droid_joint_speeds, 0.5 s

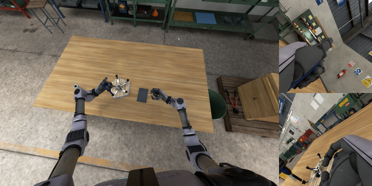R joints -4 13 94 92 -51 3, 465 -128 172, 3 99 -17, 100 -4 -5, 2, tips 15 34 108, 22 58 110, 5 43 74, -11 40 66, -27 38 59. L joints 25 17 56 118 -84 -13, 525 154 264, -34 -93 11, -93 32 -18, 0, tips 66 -94 79, 21 -41 74, 5 -39 73, -11 -36 71, -28 -44 73. Torso joints 563. Base. Camera 215 -7 890, 36 -4 -93, -12 -99 0

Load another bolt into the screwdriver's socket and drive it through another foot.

[0.00, 0.00, 0.00, 0.00, 0.00, 0.00, 0.99, 0.000, 0.000, 0.000, 0.000, 0.000, 0.000, 0.000, 0.000, 0.000, 0.000, 0.000, 0.000, 0.000, 0.000, 0.000, 0.01, -0.01, -0.05, 0.00, -0.02, -0.03, 1.00, 0.000, 0.000, 0.000, 0.000, 0.000, 0.000, 0.000, 0.000, 0.000, 0.000, 0.000, 0.000, 0.000, 0.000, 0.000, 0.000, 0.000, 0.000, 0.000]
